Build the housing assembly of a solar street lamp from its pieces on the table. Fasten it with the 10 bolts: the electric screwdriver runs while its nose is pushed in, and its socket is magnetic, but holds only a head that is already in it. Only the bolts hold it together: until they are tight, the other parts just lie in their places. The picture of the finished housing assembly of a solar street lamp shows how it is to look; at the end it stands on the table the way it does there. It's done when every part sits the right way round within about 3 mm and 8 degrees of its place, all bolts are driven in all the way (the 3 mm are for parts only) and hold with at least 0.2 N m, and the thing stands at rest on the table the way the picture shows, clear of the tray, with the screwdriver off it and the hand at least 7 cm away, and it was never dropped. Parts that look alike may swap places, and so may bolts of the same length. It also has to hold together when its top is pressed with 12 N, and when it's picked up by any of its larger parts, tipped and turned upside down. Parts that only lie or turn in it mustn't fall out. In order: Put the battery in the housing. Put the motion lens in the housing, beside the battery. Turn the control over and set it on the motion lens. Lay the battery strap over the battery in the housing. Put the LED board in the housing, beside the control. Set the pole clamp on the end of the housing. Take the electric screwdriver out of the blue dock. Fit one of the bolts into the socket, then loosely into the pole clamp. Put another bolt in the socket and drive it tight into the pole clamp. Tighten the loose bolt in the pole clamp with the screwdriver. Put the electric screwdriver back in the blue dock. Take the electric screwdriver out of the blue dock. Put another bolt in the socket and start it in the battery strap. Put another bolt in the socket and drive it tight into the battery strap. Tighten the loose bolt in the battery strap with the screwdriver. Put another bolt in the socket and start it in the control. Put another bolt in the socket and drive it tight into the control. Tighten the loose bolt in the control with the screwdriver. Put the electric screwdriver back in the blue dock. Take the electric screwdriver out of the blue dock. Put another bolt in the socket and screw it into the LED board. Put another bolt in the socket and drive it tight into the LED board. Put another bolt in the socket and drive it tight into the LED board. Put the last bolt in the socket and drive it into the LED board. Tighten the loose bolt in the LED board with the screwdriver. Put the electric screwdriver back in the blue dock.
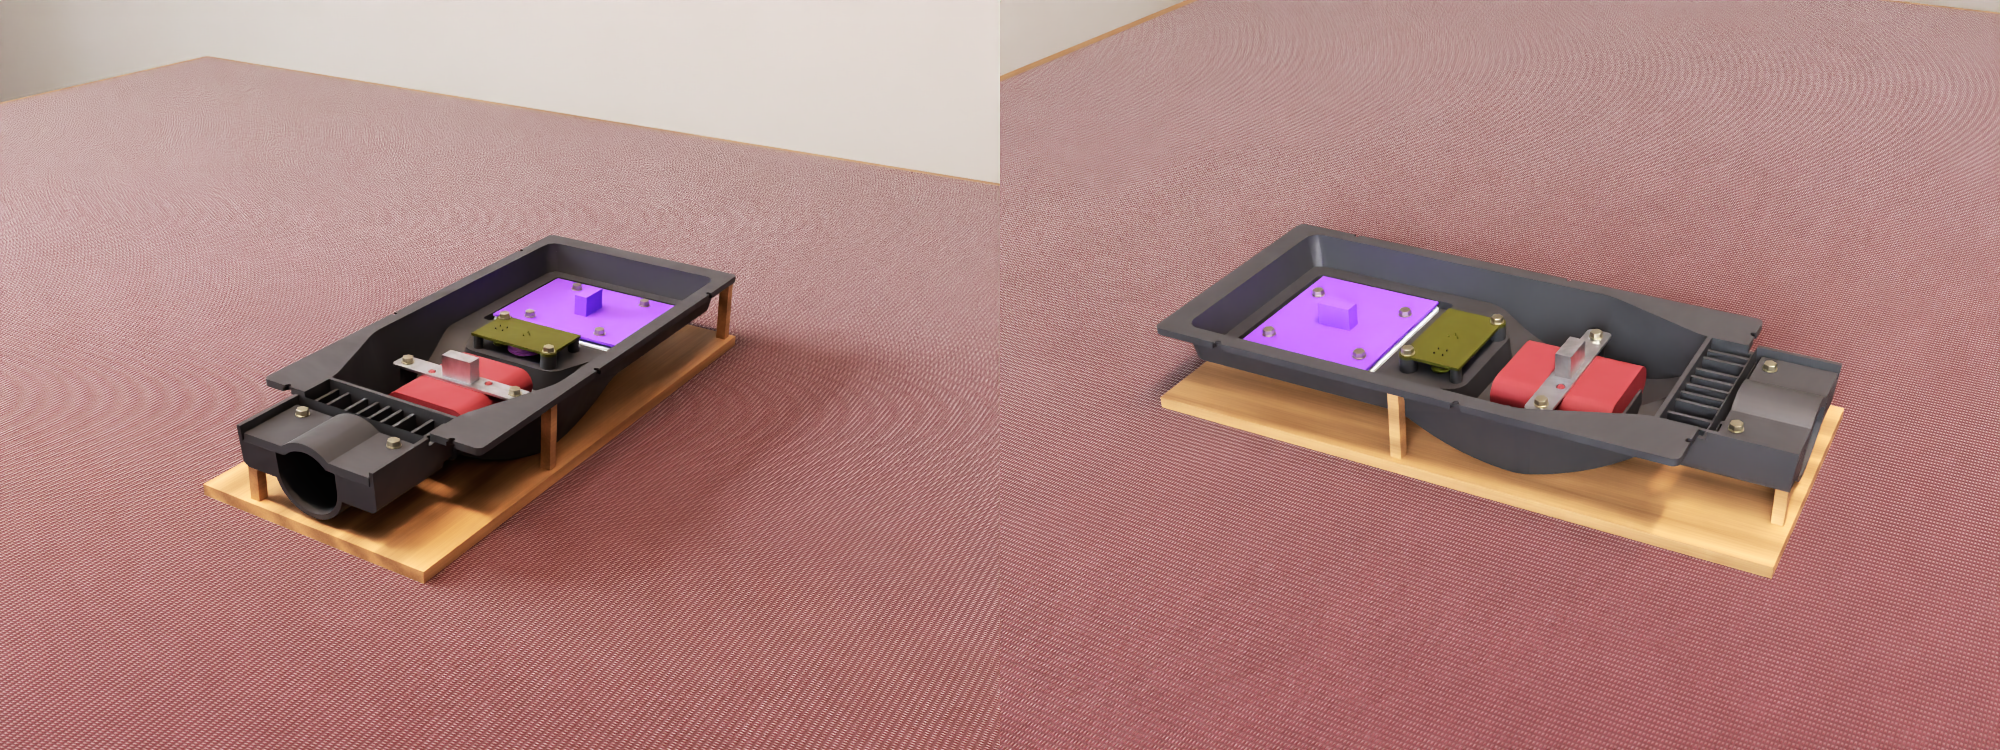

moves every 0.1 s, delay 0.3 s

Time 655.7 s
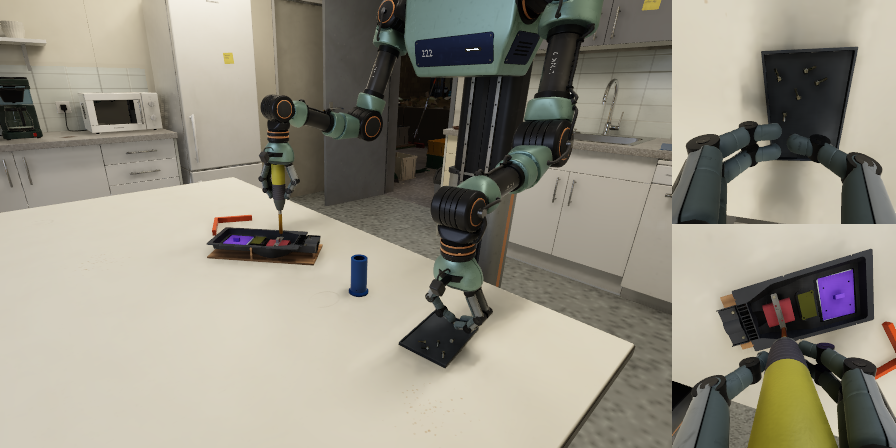C520 R459572508492600498406493534028t500478646i512523646m488522646e522526557 L555606401510599504432504573005t500512630i512489631m488490631e608526450

hold
R502500501
hold
R501498501
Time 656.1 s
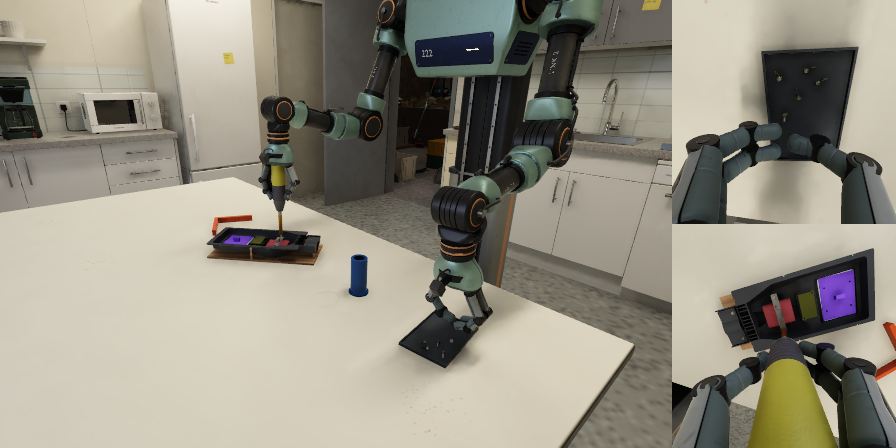C520 R459573508492600498406493534028t500478646i512523646m488522646e522526557 L555606401510599504432504573005t500512630i512489631m488490631e608526450

hold
hold
hold
hold
hold
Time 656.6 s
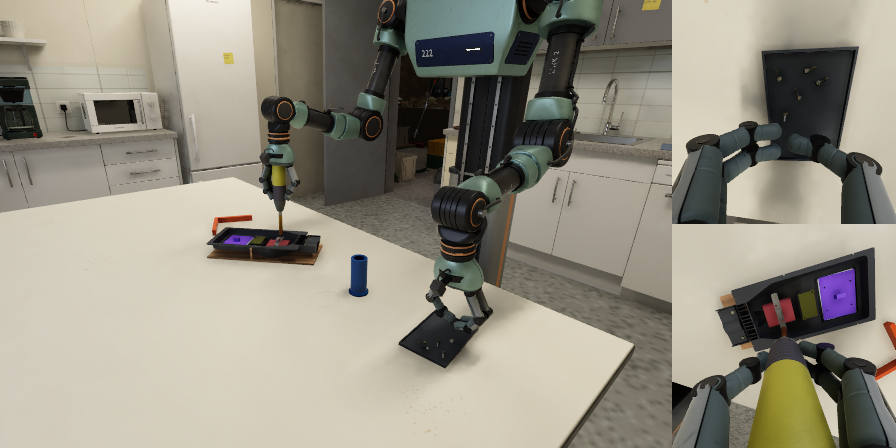C520 R459573508492600498406493534028t500478646i512523646m488522646e523526557 L555606401510599504432504573005t500512630i512489631m488490631e608526450

Rm500481492
hold
hold
Rm500481493
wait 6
R501497500
R501495500
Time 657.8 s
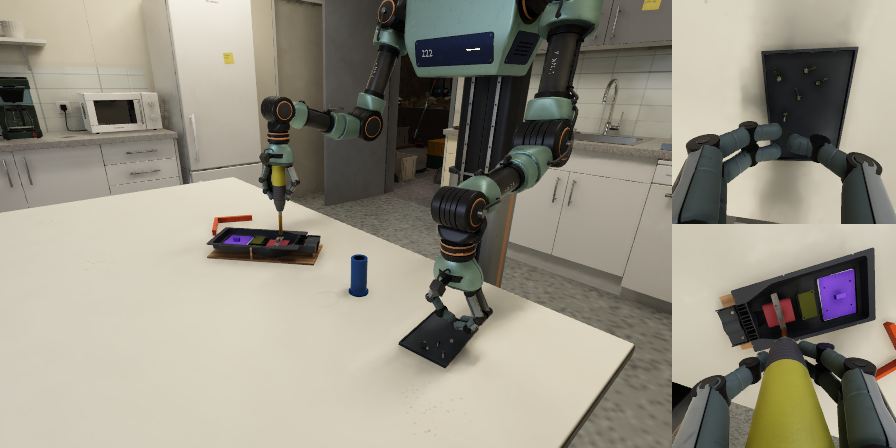C520 R459573508492600498406493534028t500477646i512523646m488522646e522526558 L555606401510599504432504573005t500512630i512489631m488490631e608526450

hold
hold
hold
hold
hold
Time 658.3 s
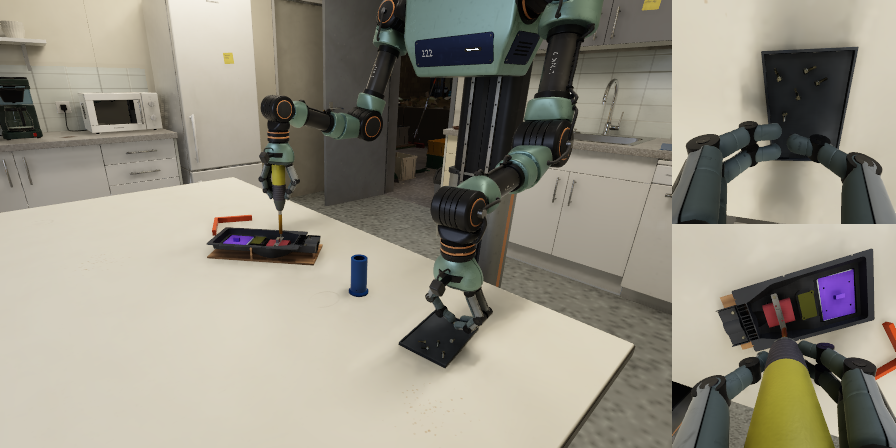C520 R459572508492600498406493534028t500477646i512523646m488522646e522526557 L555606401510599504432504573005t500512630i512489631m488490631e608526450

hold
Rt500523491
hold
hold
hold
Rm500482493
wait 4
R502498500
Ri500480493
R502500501
R501501501
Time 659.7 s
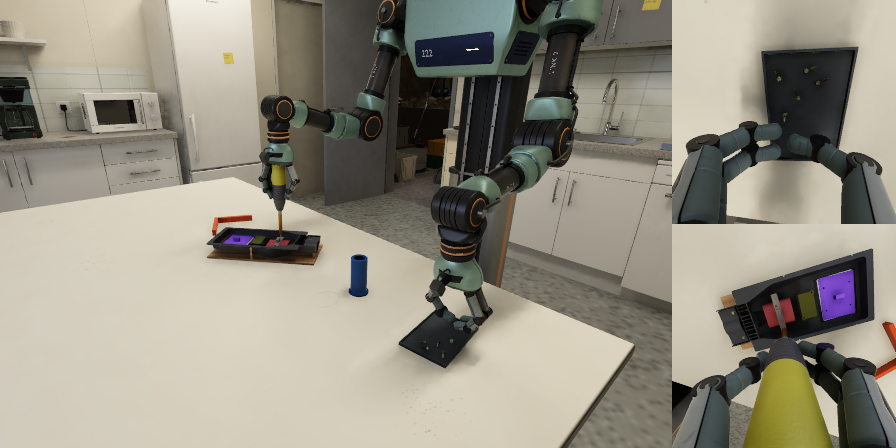C520 R459572508492600498406493534028t500477646i512523646m488521646e522526557 L555606401510599504432504573005t500512630i512489631m488490631e608526450

hold
R501499500
R501499500
R501500500
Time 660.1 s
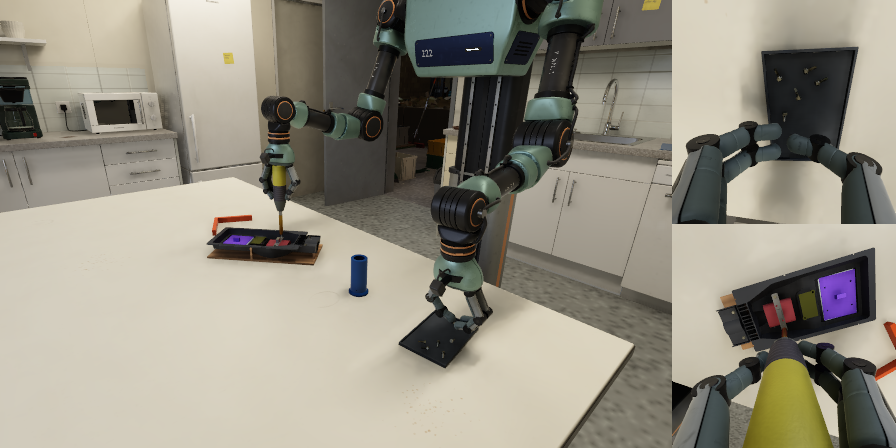C520 R459573508492600498406493534028t500477646i512523646m488521646e523526557 L555606401510599504432504573005t500512630i512489631m488490631e608526450

hold
hold
R501498501
hold
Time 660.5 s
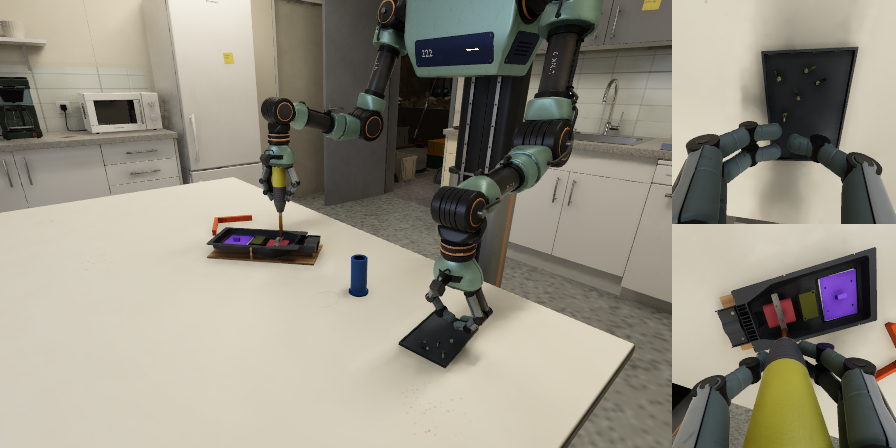C520 R459574508492600498406493534028t500477646i512523646m488521646e523526557 L555606401510599504432504573005t500512630i512489631m488490631e608526450

R502499501
hold
hold
R501498500
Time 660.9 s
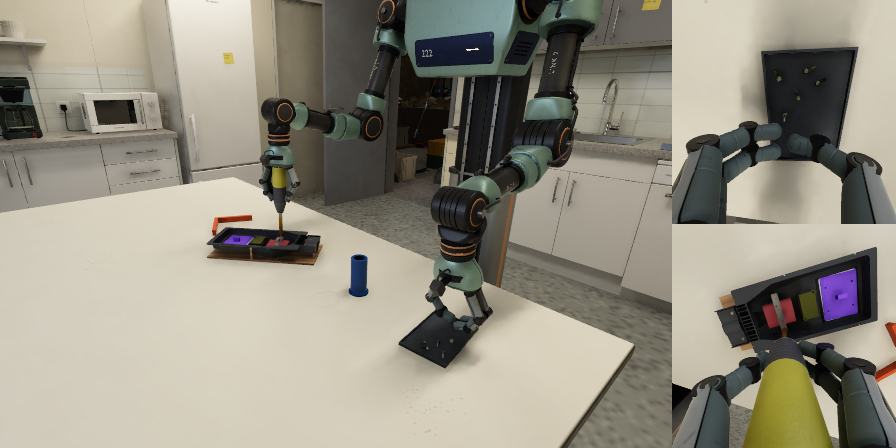C520 R459574508492600498406493534028t500477646i512523646m488521646e523526557 L555606401510599504432504573005t500512630i512489631m488490631e608526450

R501499500
R501500500
R501500501
hold
R501501502
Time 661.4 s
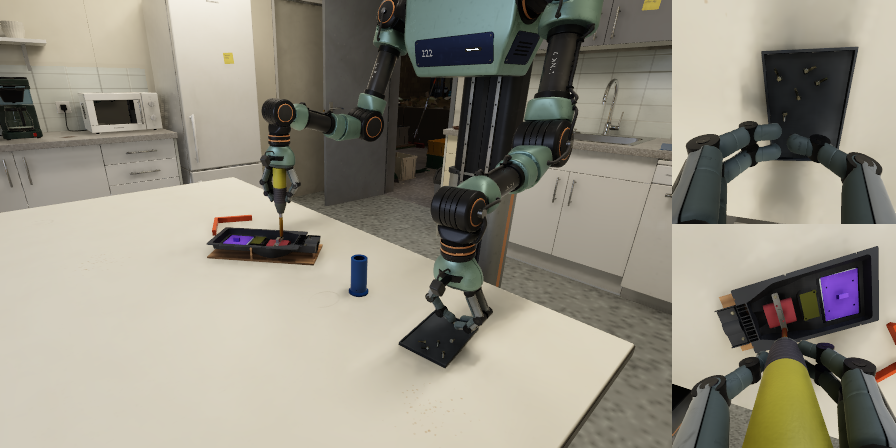C520 R459575508492600498406493534028t500477646i512523646m488521646e523526557 L555606401510599504432504573005t500512630i512489631m488490631e608526450

R501498501t500524490
hold
R500498500
hold
hold
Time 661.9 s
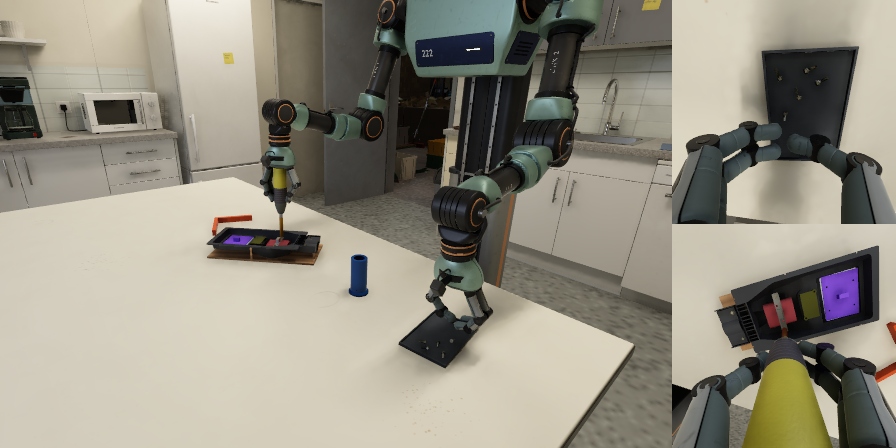C520 R460575508492600498406493534028t500477646i512523646m488521646e523526557 L555606401510599504432504573005t500512630i512489631m488490631e608526450

hold
hold
hold
hold
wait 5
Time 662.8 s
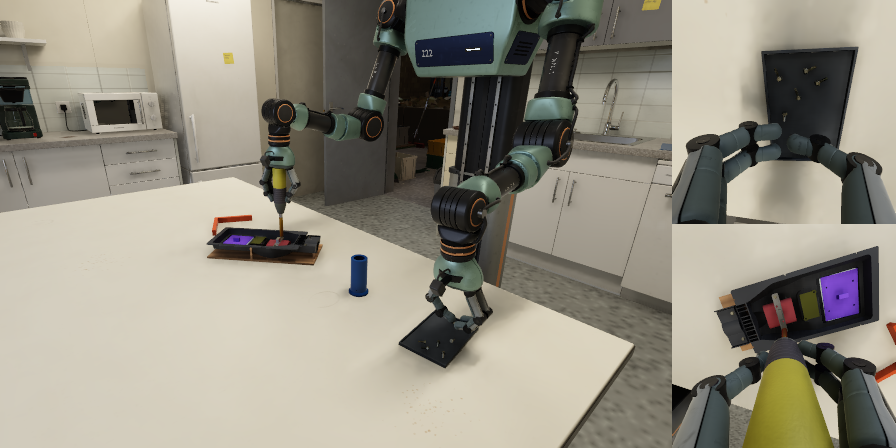C520 R459575508492600498406493534028t500477646i512523646m488521646e523526557 L555606401510599504432504573005t500512630i512489631m488490631e608526450

R501500501
R501503501
R501505501m500482494
hold
R501503501
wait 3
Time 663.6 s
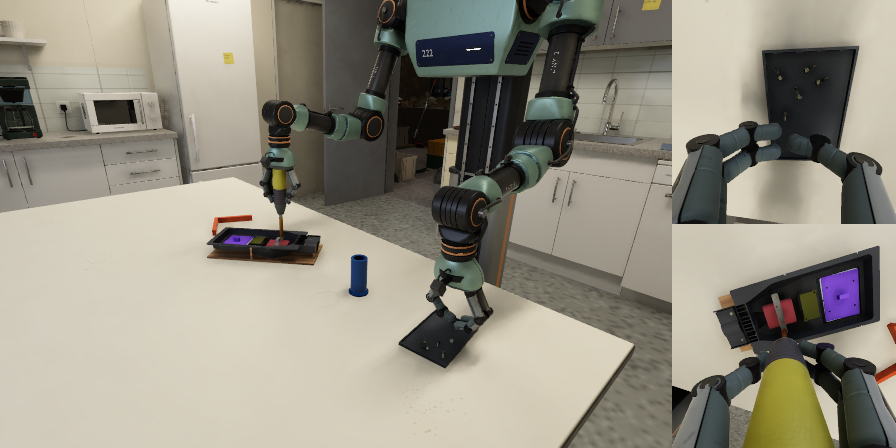C520 R459575507492600498406493534028t500477646i512523646m488521646e523526557 L555606401509599504432504573005t500512630i512489631m488490631e608526450

R501503502
hold
hold
R501503501
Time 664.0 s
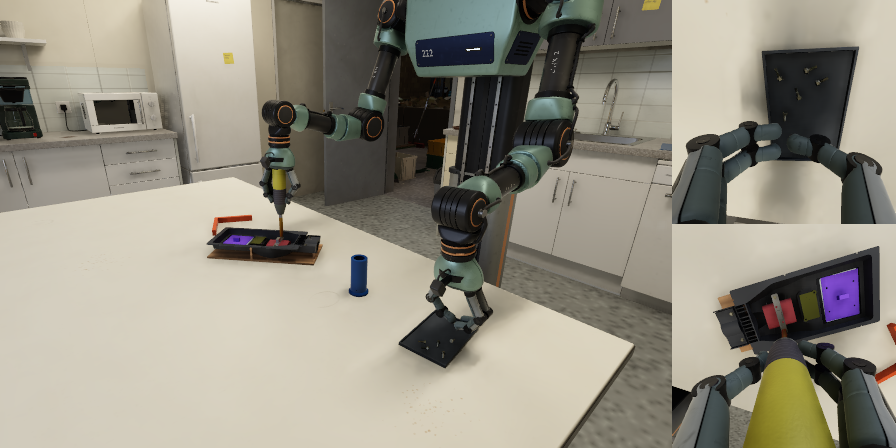C520 R459575507492600498406493534028t500477646i512523646m488521646e523526557 L555606401510599504432504573005t500512630i512489631m488490631e608526450

hold
R502503501
hold
hold
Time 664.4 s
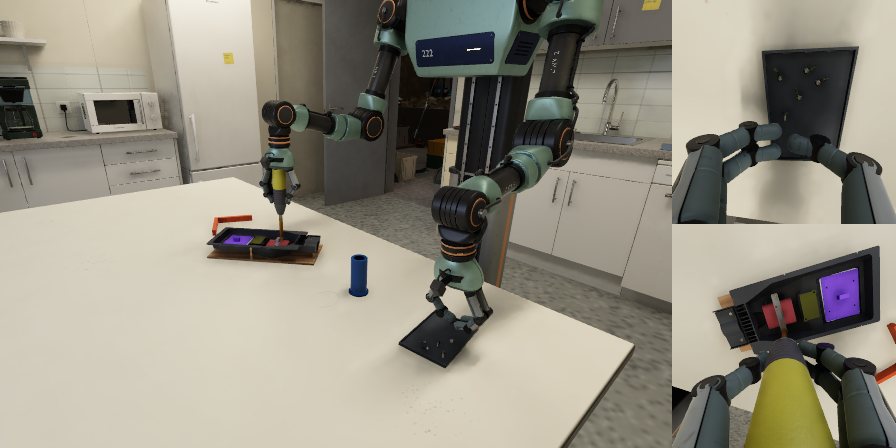C520 R459576508492600498406493534028t500477646i512523646m488521646e523526557 L555606401509599504432504573005t500512630i512489631m488490631e608526450

R501503501
hold
R501503501
hold
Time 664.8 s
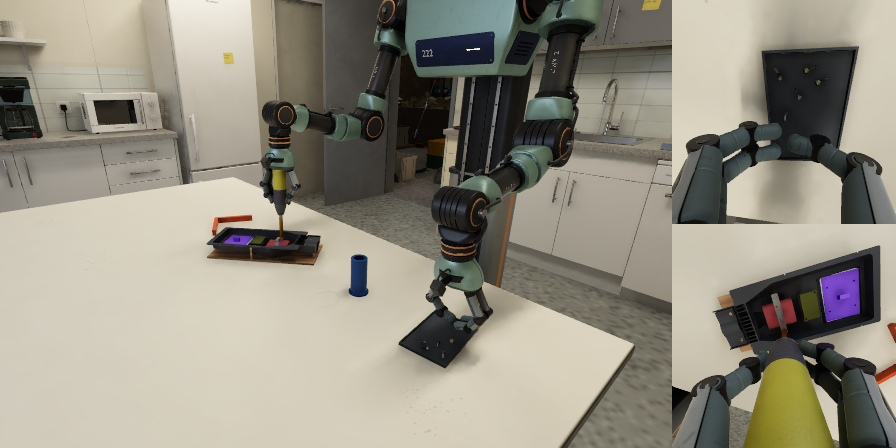C520 R459576508492600498406493534028t500477646i512523646m488521646e523526557 L555606401509599504432504573005t500512630i512489631m488490631e608526450

hold
R501503501
hold
hold
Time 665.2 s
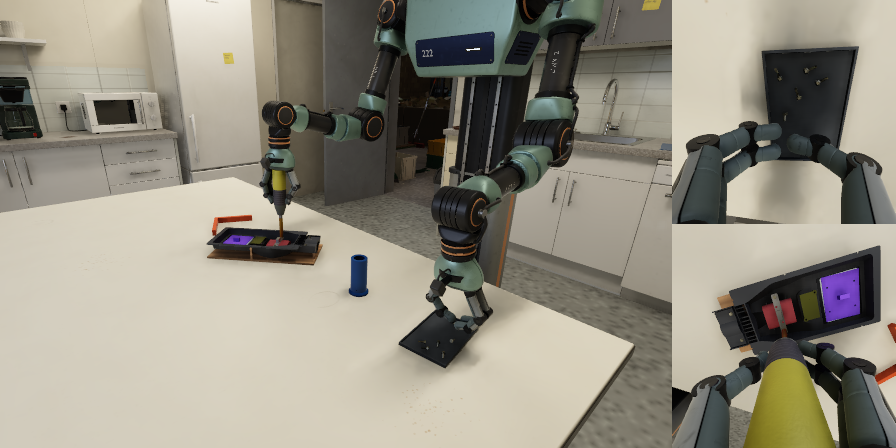C520 R459576507492600498406493534028t500477646i512523646m488521646e523526557 L555606401509599504432504573005t500512630i512489631m488490631e608526450

R502503502
hold
hold
R501503501
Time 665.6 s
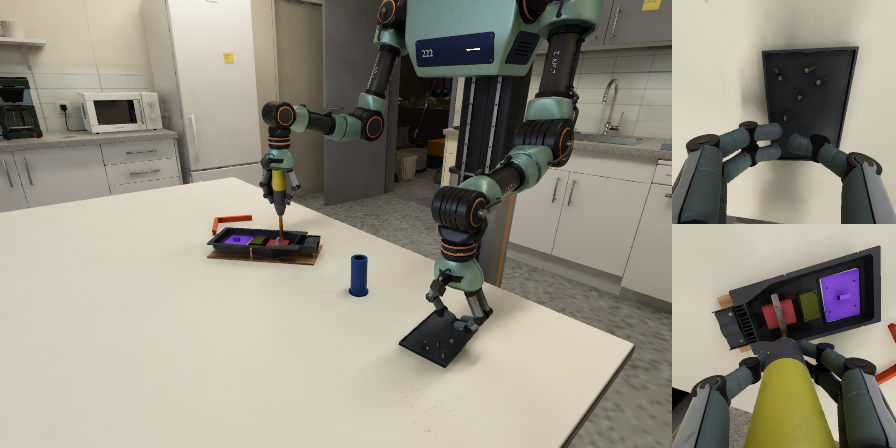C520 R459576507492600498406493534028t500477646i512523646m488521646e523526557 L555606401509599504432504573005t500512630i512489631m488490631e608526450

R501503501500500500500
R501503501
hold
hold
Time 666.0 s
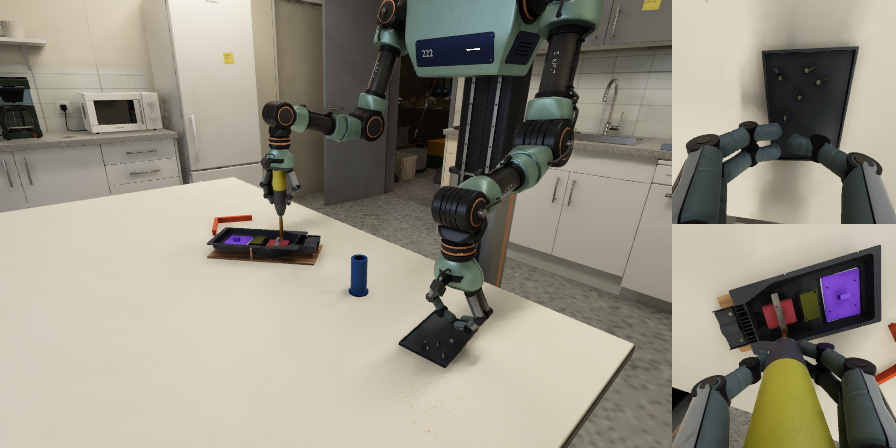C520 R459576508492600498406493534028t500477646i512523646m488521646e523526557 L555606401509599504432504573005t500512630i512489631m488490631e608526450

hold
hold
hold
R501503501
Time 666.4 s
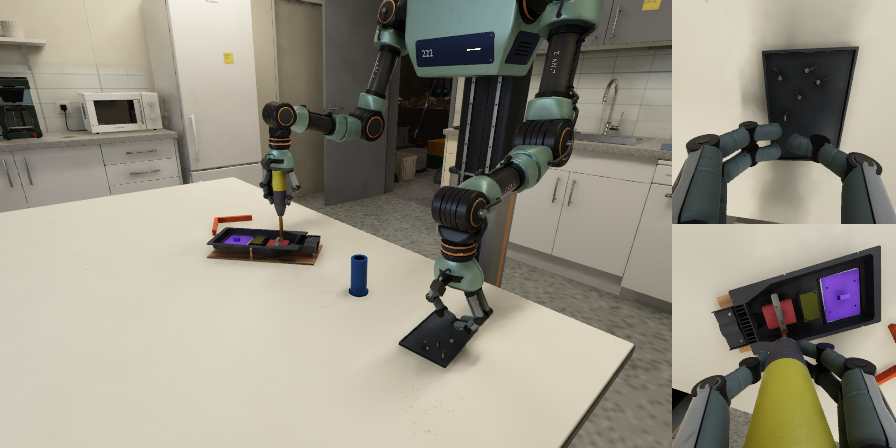C520 R459576507492600498406493534028t500477646i512523646m488521646e523526557 L555606401509599504432504573005t500512630i512489631m488490631e608526450

Rm500482494
hold
hold
hold
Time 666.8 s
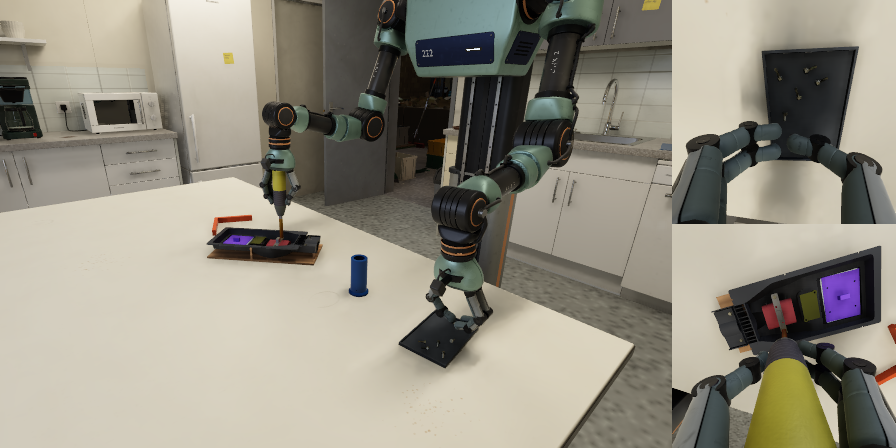C520 R459576508492600498406493534028t500477646i512523646m488522646e523526557 L555606401509599504432504573005t500512630i512489631m488490631e608526450

hold
hold
hold
hold
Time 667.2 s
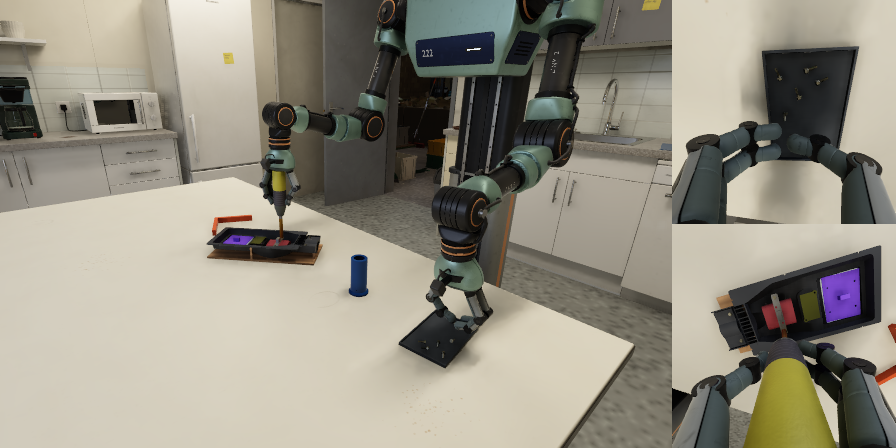C520 R459577507492600498406493534028t500477646i512523646m488522646e523526557 L555606401509599504432504573005t500512630i512489631m488490631e608526450

hold
hold
hold
hold
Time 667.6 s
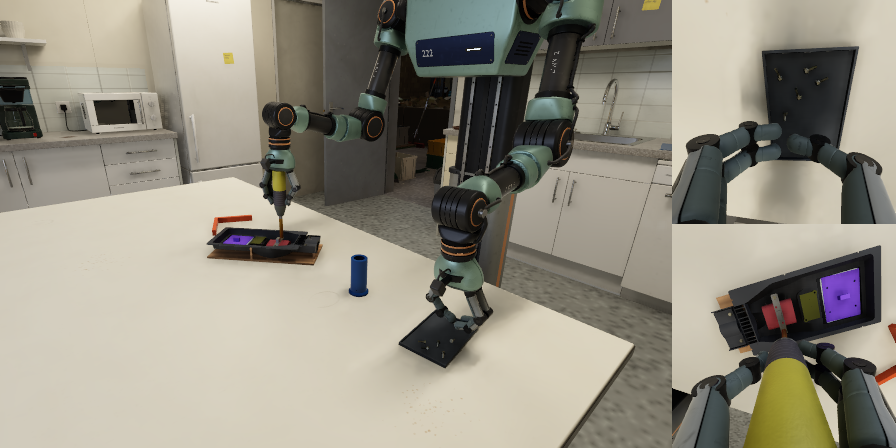C520 R459577507492600498406493534028t500477646i512523646m488522646e523526557 L555606401509599504432504573005t500512630i512489631m488490631e608526450

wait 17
R501502502 L500500501
R500500503499500498500 L501507501500497500500
R497498504498500496500 L502513501500494500500
R492499505497500492500 L502516501500493500500
R486500506496500488500m500483494 L501516500500494500500
R482502507495500485500 L500513501500496500500
R481503508494500484500 L500508501
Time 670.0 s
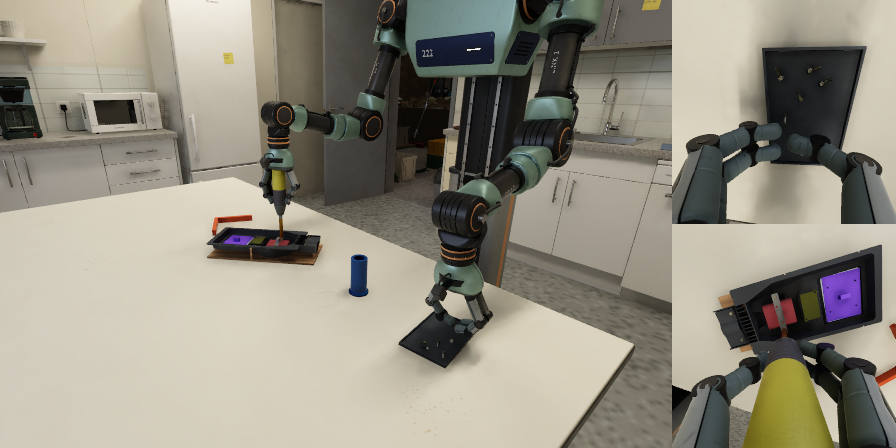C520 R459576508493600497406494534028t500477646i512523646m488522646e522525558 L555608401510599504430504572005t500512630i512489631m488490631e608526450

R482504509494500484500 L501504501
R485504508494500486500 Lt500496500i500504500m500504500
R489503506495500489500 Lt500495500m500505500
R493500503497500493500 Lt500495500i500504501m500505500
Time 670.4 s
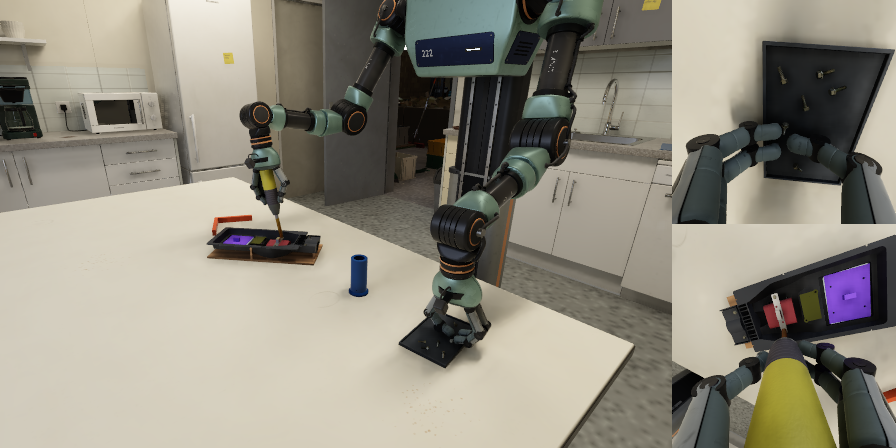C520 R453576510513599490407516534028t500477646i512523646m488522646e508520560 L555614401509599505425504566005t500512630i512490630m488490631e606525448

R498495501 Lt500500499i500500501m500501499
R501491499 Lt500496497i500503499m500504498
R502491500 L502498500t500492494i500506496m500507495
L502496500t500490493i500508495m500509495
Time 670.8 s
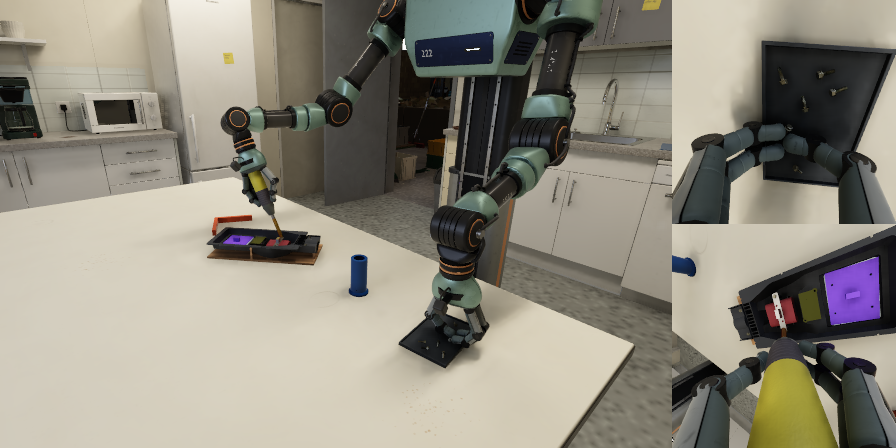C520 R448577512530594483411534532028t500477646i512523646m488522646e498513559 L555615401509599505425504566000t500507630i512494630m488494631e606525448

L501492500t500493496i500505497m500506497
L501489501t500493496i500506497
L502487501i500507497m500505497
L502488500t500492495m500506497
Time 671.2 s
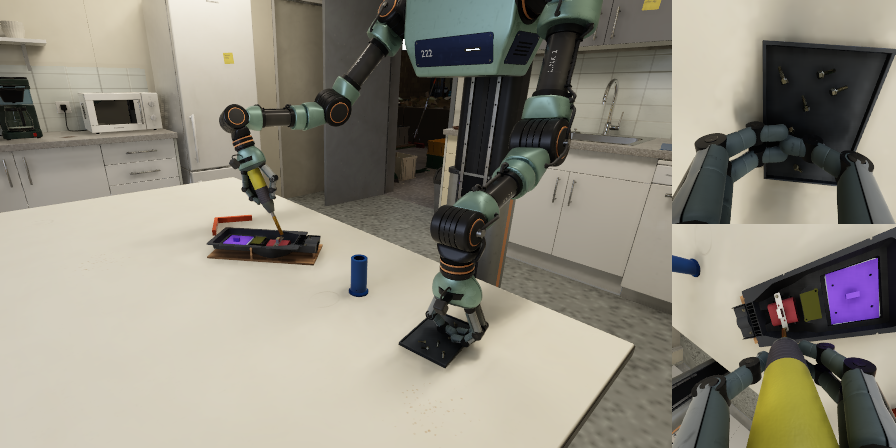C520 R448575512530594483411534532028t500477646i512523646m488522646e498513560 L555614401509599505425504566000t500504627i512496629m488498629e606525449

R501497500 L502492500t500491494i500508496m500507496
hold
Lt500493495i500507496m500505497
Li500507497
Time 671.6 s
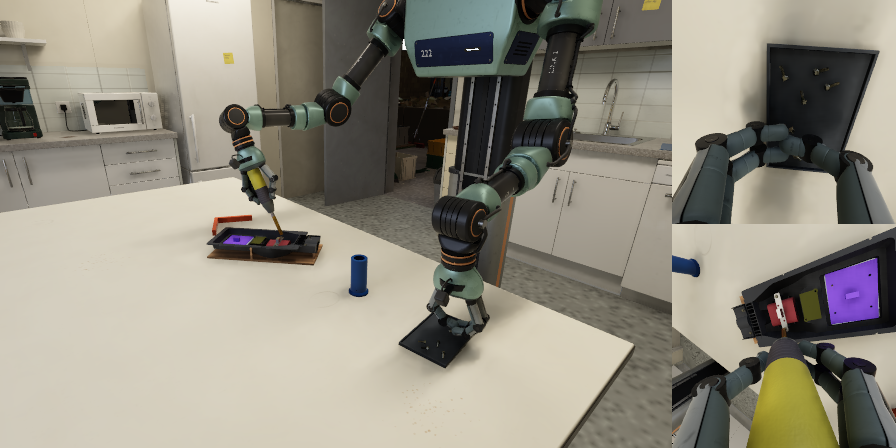C520 R448575512530594483411534532028t500477646i512523646m488522646e498513560 L556610401509599505425504566000t500504628i512496629m488498629e608526450

hold
Lt500493496
Lt500494496i500506497m500504498
Li500505497
Lt500495496m500503498
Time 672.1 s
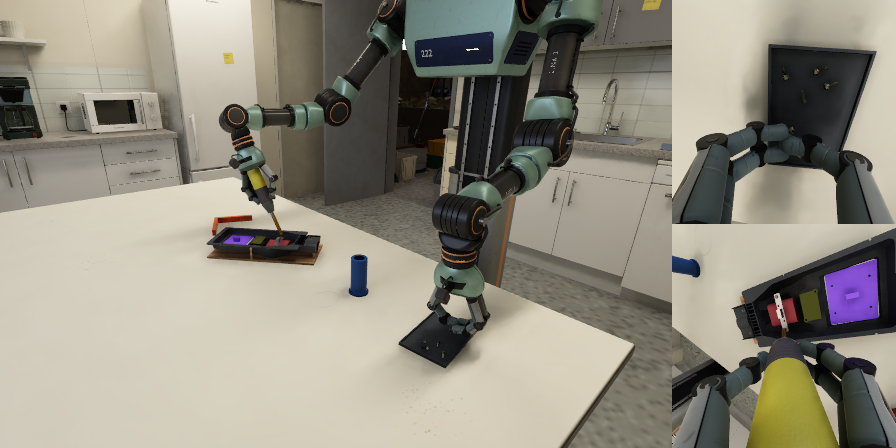C520 R448575512530594483411534532028t500477646i512523646m488522646e498513559 L556609401509599505425504566000t500504628i512496630m488498629e608526450

Lt500495497
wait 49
R504491500501500503500 L501493500
R509483498502500507500 L501486500
R513478494504503511500 L501483500
R516479489506507512500 L502485501
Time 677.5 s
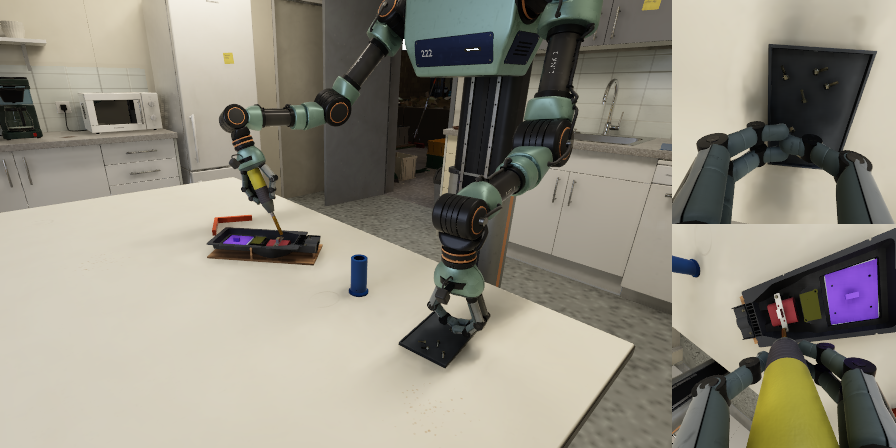C520 R448575512530594483411534532028t500477646i512523646m488522646e498513560 L556609401509599505425504566000t500504629i512496630m488498630e608526450

R514484484507511511500 L502491501
R511490480506515508500
R508495478506517507500
R508496477505518507500
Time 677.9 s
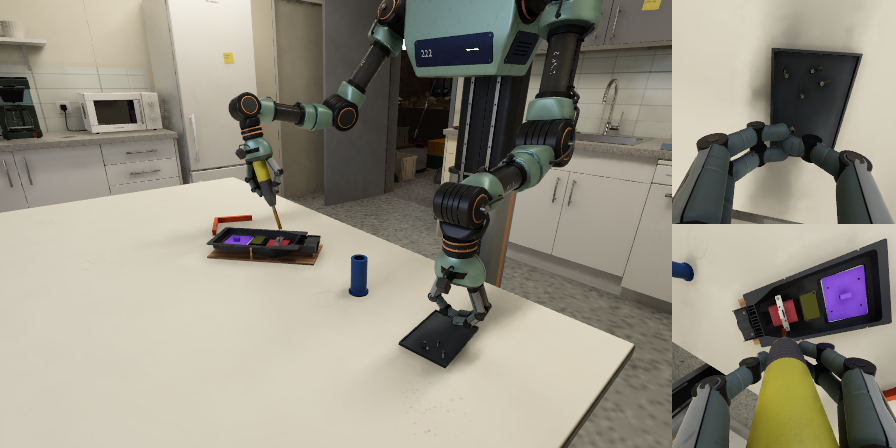C520 R452569510517598488409520537028t500477646i512523646m488522646e505518562 L556603401509599505425504566000t500504629i512496630m488498630e610526450

R509496477505518507500
R510496478504517508500
R509497480503515507500
R508501484502513506500
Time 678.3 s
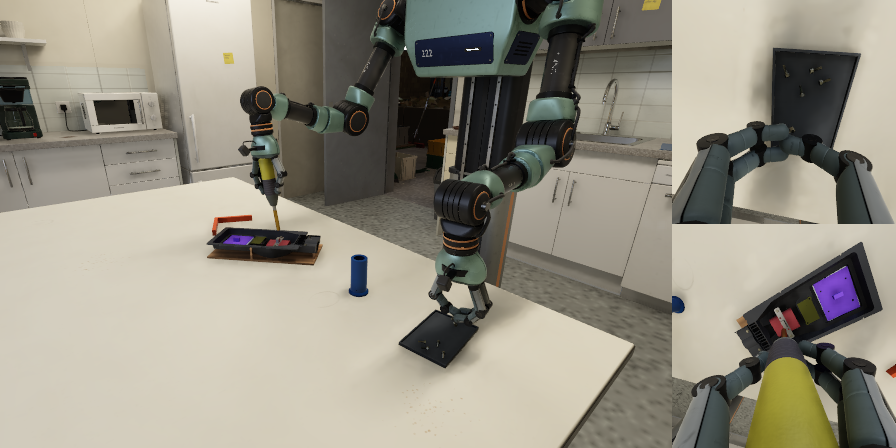C520 R454567501504600494419506558028t500477646i512523646m488522646e512521553 L556603401509599505425504566000t500504629i512496630m488498630e610526450

R505505491502508504500
R503509496
R501507500
R501502501499500500500
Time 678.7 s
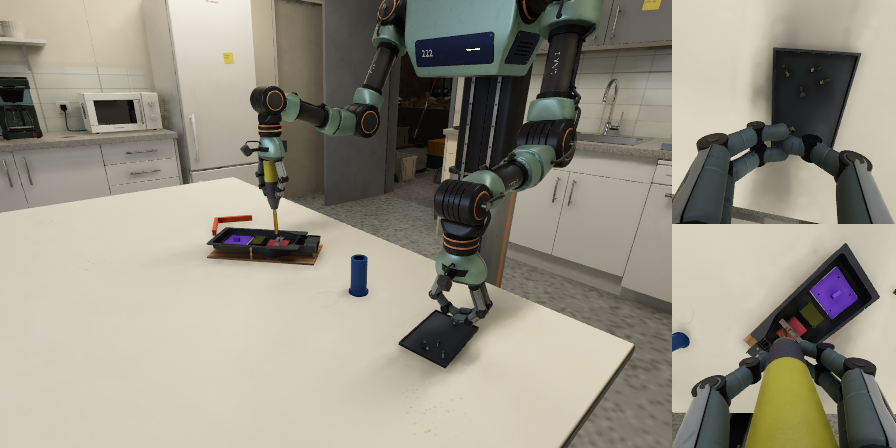C520 R456567493493600499434496575028t500477646i512523646m488522646e519522544 L556603401509599505425504566000t500504629i512496630m488498630e610526450

hold
hold
hold
hold
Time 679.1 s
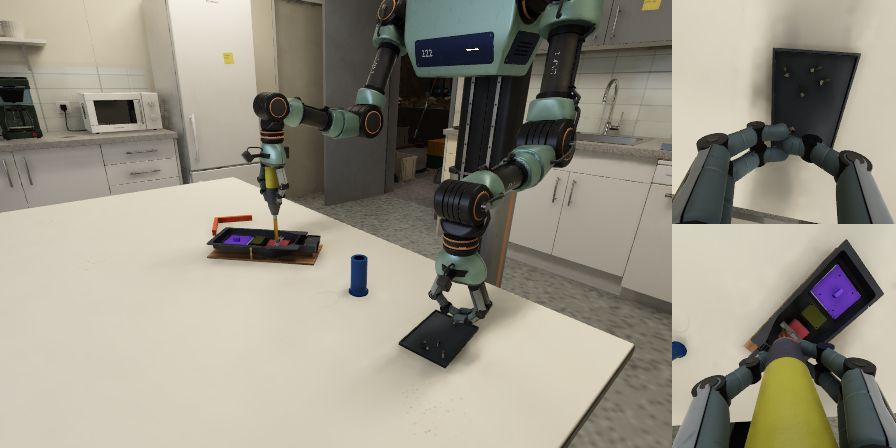C520 R457570492492600500436495577028t500477646i512523646m488522646e521522543 L556603401509599505425504566000t500504629i512496630m488498630e610526450

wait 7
R499498500
R497499498
R496500497
R498501498
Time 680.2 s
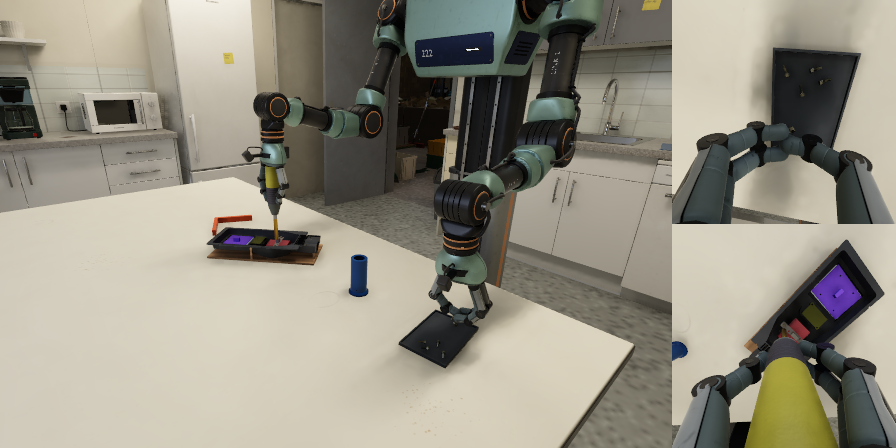C520 R457570492492600500436495577028t500477646i512523646m488522646e521522543 L556603401509599505425504566000t500504629i512496630m488498630e610526450

R500502499
R501502500
R502502501
R502502501
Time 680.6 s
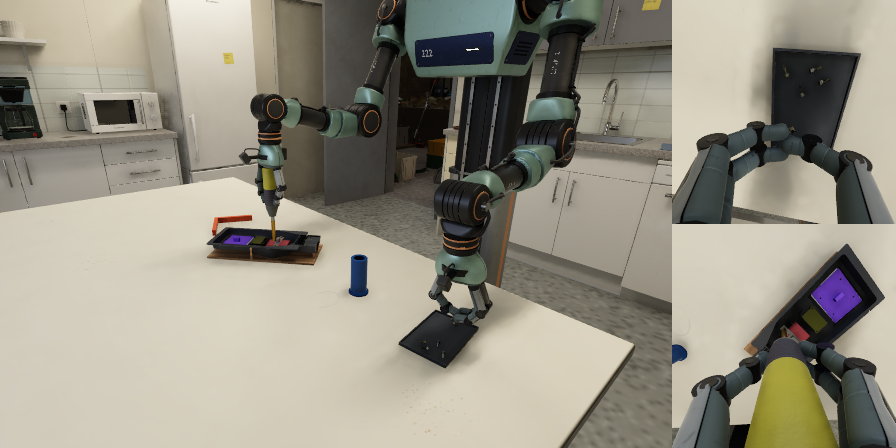C520 R455571491492600500436495577028t500477646i512523646m488522646e519522542 L556603401509599505425504566000t500504629i512496630m488498630e610526450

R502502501m500483495
R501501501
R501501501
Rm500483494
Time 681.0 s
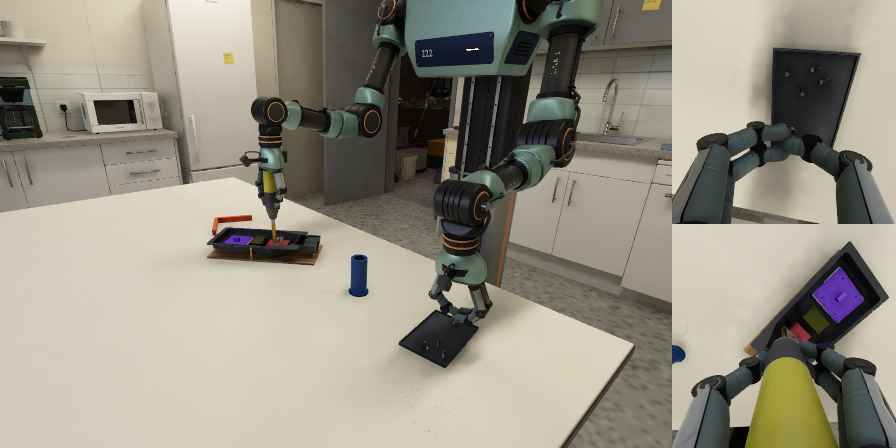C520 R455573491492600500436495577028t500477646i512523646m488522646e520522542 L556603401509599505425504566000t500504629i512496630m488498630e610526450

R501499501
R501499501
R501500501
hold
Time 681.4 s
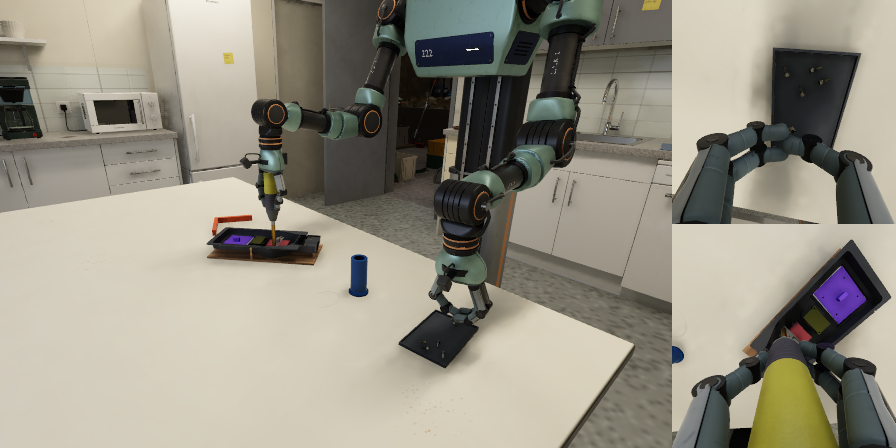C520 R455574491492600500436495577028t500477646i512523646m488522646e520522542 L556603401509599505425504566000t500504629i512496630m488498630e610526450

R501501501
R500498501
hold
hold
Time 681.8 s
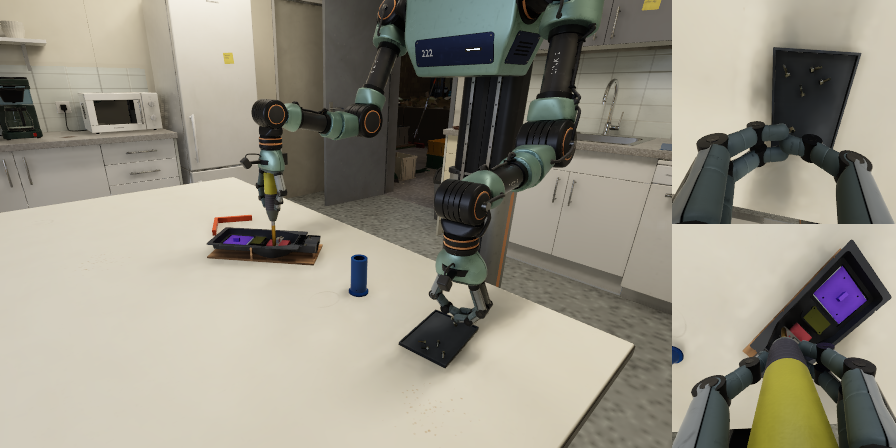C520 R456574491492600500436495577028t500477646i512523646m488522646e520522542 L556603401509599505425504566000t500504629i512496630m488498630e610526450

hold
hold
hold
hold
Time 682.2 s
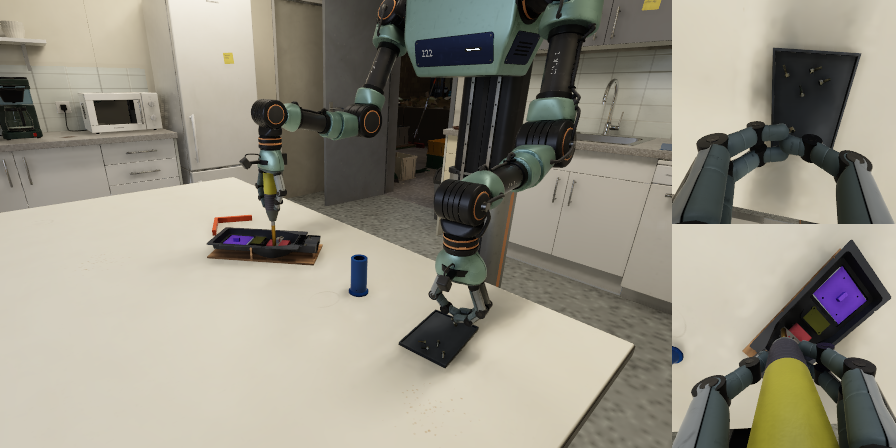C520 R455574491492600500436495577028t500477646i512523646m488522646e520522542 L556603401509599505425504566000t500504629i512496630m488498630e610526450

hold
hold
hold
hold
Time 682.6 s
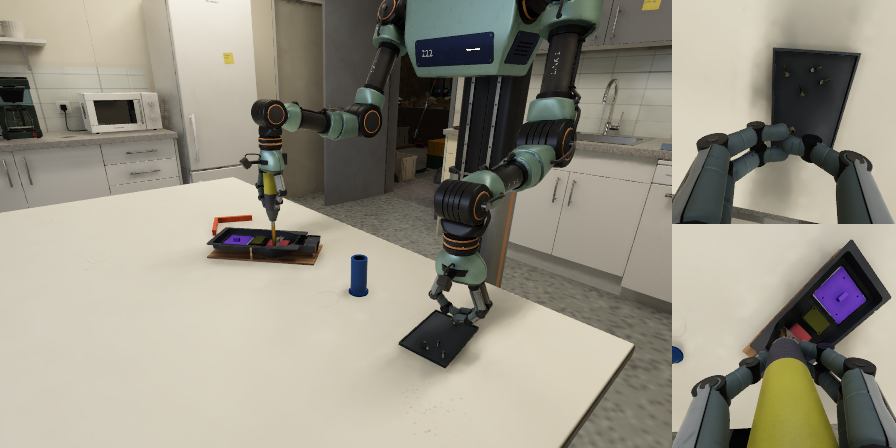C520 R455574491492600500436495577028t500477646i512523646m488522646e520522542 L556603401509599505425504566000t500504629i512496630m488498630e610526450

hold
hold
hold
hold
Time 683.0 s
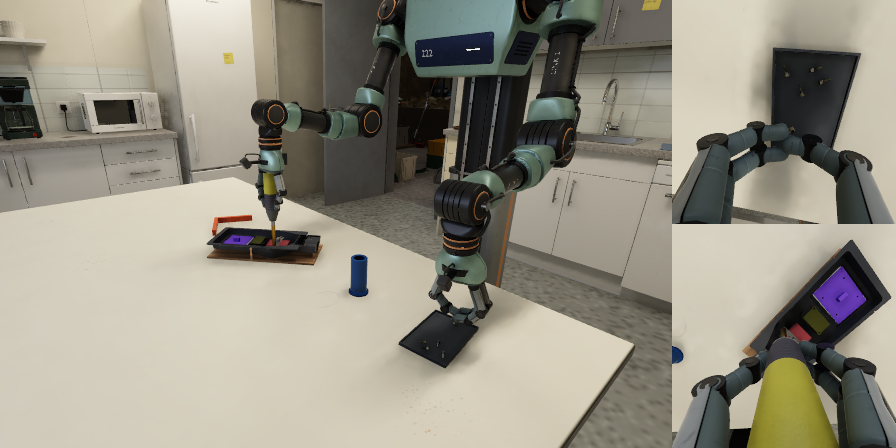C520 R455574491492600500436495577028t500477646i512523646m488522646e520522542 L556603401509599505425504566000t500504629i512496630m488498630e610526450

R501496501
hold
R501496502
hold
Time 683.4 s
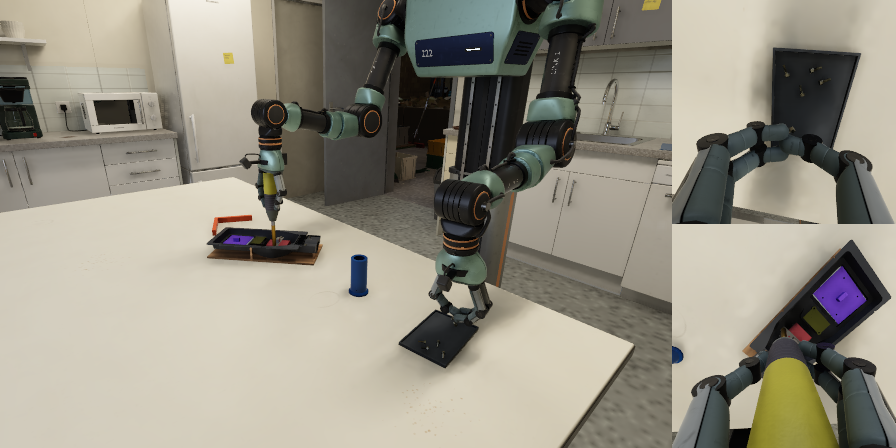C520 R455574491492600500436495577028t500477646i512523646m488522646e520522542 L556603401509599505425504566000t500504629i512496630m488498630e610526450

R501498502
R501499501
hold
R501499500
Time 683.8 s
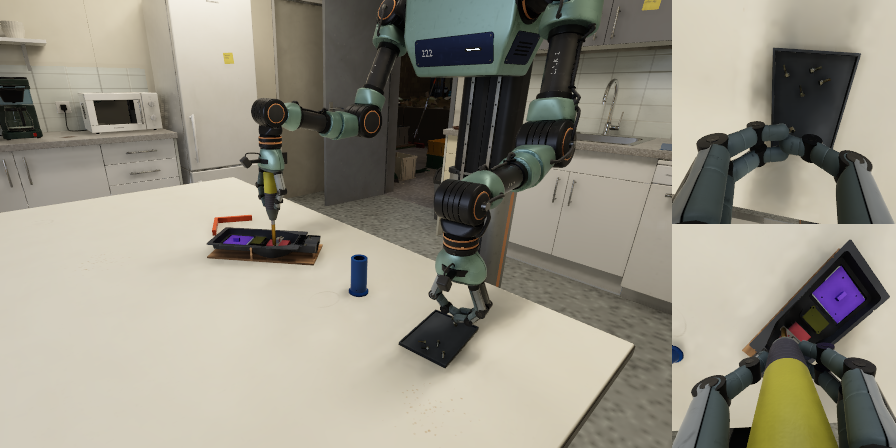C520 R455574491492600500436495577028t500477646i512523646m488522646e520522542 L556603401509599505425504566000t500504629i512496630m488498630e610526450

R501500500
hold
R501500501
R501501501
